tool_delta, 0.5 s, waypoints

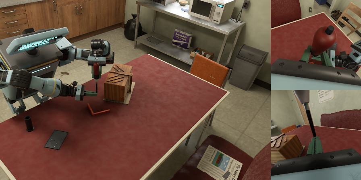R -184 954 1232, 99 11 8, 8 0 -100, 2. L -175 813 1233, 5 69 -72, -100 0 -7, 33. Base. Camera 1174, 5 59 81, 100 -8 0

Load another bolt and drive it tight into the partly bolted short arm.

R508498499499501501498 L501501501500500500490 B500500500
